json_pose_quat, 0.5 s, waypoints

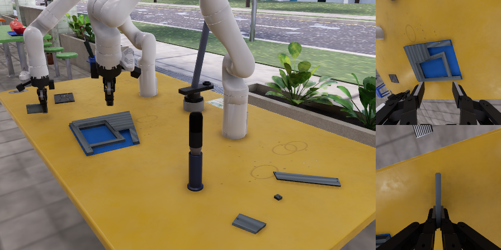R 597 -318 49, 2 1 -100, -29 -96 -1, 5. L 498 181 216, -15 -45 -88, 43 77 -47, 54. Camera 914 1144 536, -56 -73 -39, -79 61 0
{"right": {"position": [0.597, -0.318, 0.049], "rotation": [0.005, -0.989, 0.145, -0.009], "gripper": 0.005}, "left": {"position": [0.498, 0.181, 0.216], "rotation": [0.019, -0.233, -0.941, 0.244], "gripper": 0.054}}

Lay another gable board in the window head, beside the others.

{"right": {"position": [0.584, -0.241, 0.086], "rotation": [0.085, -0.906, 0.414, -0.013], "gripper": 0.000}}
